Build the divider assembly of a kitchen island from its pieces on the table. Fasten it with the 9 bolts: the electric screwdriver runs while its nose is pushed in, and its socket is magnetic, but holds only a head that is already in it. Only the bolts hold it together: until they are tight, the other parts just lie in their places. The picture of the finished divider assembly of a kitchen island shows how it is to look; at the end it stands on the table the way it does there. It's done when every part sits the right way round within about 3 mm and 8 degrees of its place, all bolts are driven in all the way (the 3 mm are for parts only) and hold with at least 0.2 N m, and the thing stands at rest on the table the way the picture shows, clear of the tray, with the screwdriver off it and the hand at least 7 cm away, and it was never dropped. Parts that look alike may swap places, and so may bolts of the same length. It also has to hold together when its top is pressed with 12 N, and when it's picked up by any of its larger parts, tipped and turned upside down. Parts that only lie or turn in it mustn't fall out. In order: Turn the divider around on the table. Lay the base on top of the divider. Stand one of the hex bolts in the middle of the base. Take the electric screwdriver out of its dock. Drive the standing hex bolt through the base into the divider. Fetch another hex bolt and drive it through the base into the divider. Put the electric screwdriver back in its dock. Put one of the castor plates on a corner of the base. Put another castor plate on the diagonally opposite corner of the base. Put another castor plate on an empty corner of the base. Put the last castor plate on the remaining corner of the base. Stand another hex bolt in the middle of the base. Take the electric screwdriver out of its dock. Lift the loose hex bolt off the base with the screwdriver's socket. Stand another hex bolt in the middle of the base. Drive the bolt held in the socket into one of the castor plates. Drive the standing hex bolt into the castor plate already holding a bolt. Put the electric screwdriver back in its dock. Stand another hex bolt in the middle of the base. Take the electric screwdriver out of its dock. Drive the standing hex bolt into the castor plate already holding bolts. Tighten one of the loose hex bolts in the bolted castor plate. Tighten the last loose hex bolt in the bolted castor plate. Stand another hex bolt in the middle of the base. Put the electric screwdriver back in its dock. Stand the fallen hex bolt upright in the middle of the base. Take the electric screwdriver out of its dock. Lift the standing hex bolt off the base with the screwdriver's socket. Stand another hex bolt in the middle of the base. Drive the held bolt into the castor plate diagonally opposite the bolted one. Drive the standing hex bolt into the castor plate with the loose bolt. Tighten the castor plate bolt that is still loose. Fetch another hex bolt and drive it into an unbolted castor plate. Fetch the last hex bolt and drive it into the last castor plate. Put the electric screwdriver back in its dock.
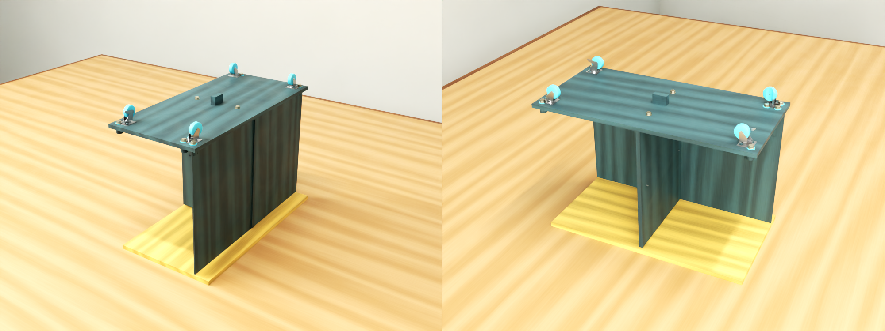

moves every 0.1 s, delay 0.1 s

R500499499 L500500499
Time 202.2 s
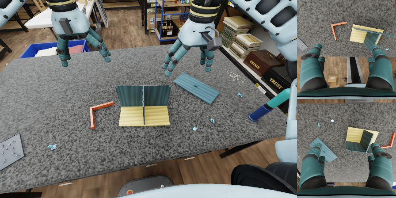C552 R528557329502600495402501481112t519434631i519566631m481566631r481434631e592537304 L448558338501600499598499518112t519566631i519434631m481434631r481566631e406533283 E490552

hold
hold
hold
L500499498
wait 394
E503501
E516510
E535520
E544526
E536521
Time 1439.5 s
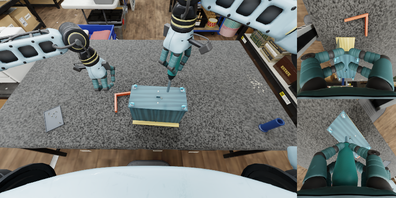C558 R521570329505600497429502429007t521489628i519512629m481507628r481490628e589533297 L457605334522598499507499600008t519512610i519488610m481488609r481512609e389541282 E500558

R565494503
R566496504
R566497504
R565497503
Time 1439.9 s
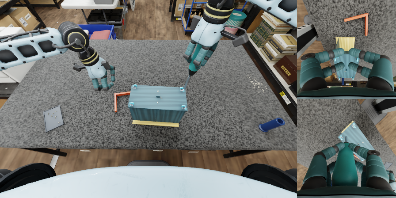C558 R541567331505600498429502429007t521489628i519512629m481507628r481490628e602534289 L457605334522598499507499600008t519512610i519488610m481488609r481512609e388541282 E500558

R563498502
R560499502501499500500e524505472
R551499502
R540499502
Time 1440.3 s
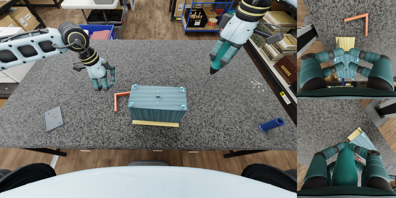C558 R561567332505600498429501429007t521489628i519512629m481507628r481490628e611537279 L457605334522598499507499600008t519512610i519488610m481488609r481512609e388541283 E500558

R525499501500500499500
R512499500
hold
hold
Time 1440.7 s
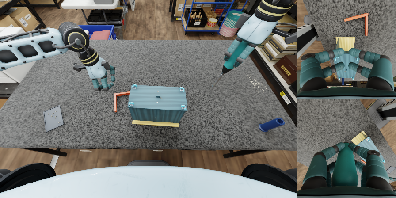C558 R571567333504600498430502429007t521489628i519512629m481507628r481490628e615538275 L457605334522598499507499600008t519512610i519488610m481488609r481512609e388541283 E500558

hold
hold
hold
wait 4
L504498498
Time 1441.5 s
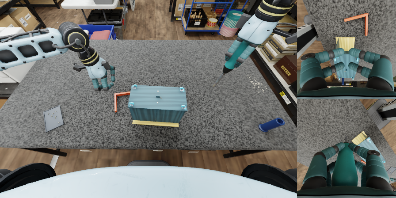C558 R571567333505600498430502429007t521489628i519512629m481507628r481490628e615538275 L457605334522598499507499600008t519512610i519488610m481488609r481512609e388541283 E500558

L515494498
L529489497
L543483496
L553479495
